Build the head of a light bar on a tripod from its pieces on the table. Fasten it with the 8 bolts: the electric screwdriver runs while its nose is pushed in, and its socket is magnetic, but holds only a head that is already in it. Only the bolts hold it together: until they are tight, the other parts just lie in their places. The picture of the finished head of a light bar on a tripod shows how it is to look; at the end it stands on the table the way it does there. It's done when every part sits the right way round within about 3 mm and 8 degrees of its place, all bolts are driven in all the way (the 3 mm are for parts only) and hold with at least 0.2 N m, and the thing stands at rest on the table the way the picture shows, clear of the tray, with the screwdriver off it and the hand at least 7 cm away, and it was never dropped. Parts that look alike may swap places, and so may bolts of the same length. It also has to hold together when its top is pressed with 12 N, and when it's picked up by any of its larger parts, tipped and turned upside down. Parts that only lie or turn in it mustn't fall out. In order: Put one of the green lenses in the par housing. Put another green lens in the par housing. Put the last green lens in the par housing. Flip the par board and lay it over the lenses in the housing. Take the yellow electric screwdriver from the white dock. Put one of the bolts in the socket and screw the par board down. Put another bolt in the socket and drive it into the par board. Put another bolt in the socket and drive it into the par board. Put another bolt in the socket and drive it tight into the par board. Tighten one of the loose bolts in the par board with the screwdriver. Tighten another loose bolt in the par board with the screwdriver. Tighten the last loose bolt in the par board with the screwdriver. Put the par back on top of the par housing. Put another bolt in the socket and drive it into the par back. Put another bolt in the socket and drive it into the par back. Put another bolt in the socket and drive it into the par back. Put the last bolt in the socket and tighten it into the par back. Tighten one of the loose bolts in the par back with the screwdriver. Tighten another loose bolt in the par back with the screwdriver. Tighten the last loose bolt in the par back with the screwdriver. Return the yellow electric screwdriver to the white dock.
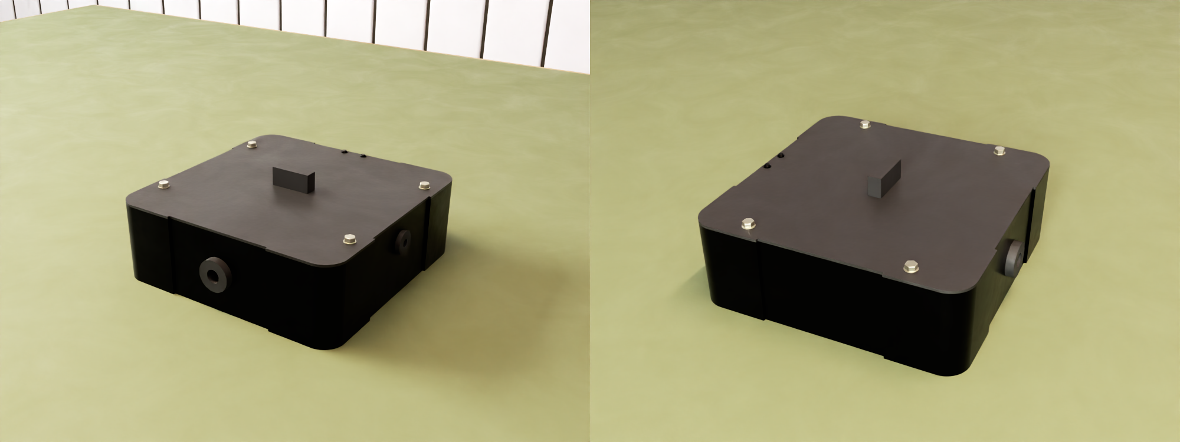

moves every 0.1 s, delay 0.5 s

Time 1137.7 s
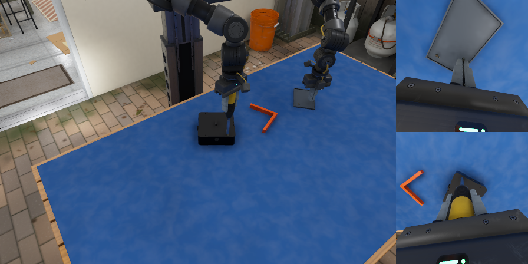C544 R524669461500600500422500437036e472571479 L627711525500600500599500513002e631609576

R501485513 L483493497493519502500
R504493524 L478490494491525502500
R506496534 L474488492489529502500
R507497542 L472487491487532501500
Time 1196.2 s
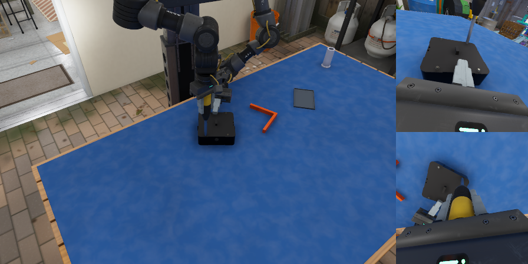C544 R502671461501600499422500437036e446581470 L512702492479520404402500521000e576657576

hold
hold
hold
hold
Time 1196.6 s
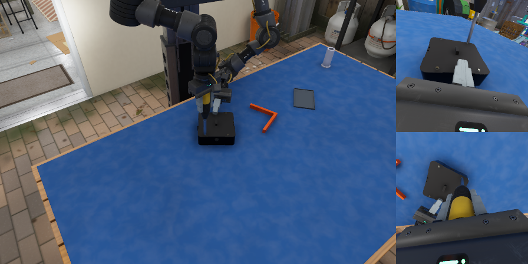C544 R502670461500600500422500437036e446578470 L513702492479520404402499521000e577657576

hold
hold
hold
hold
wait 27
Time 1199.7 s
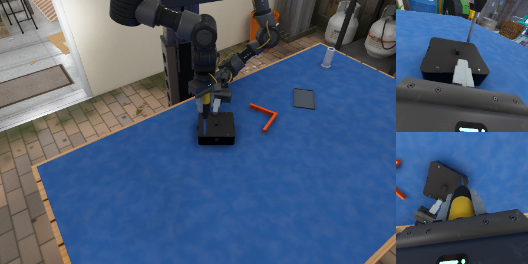C544 R502670461501600500422500437036e446578470 L512702492479520404402500521000e577657576

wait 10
R501489499e502487500
R502470499e502469499 Le501500500
R504466502e504462501
R506482509 Le505505500
R514495517e514491504
R522503529 Le503502500
R528502537
R528503543500500501500e531503510
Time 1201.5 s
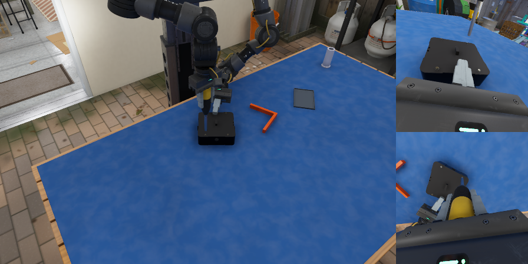C544 R502660462501600499422500437036e447569470 L512702492479520404402500521000e576657576

R529501542e535492514 Le501499501
R527505541
R522510534
R518513525e523509511
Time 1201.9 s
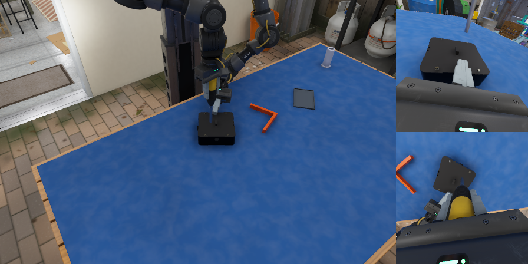C544 R510661473500600499422500437036e454568472 L512702492479520404402500521000e577657576

R511516516501500500500 Le501500501
R505513508
R501509504
hold
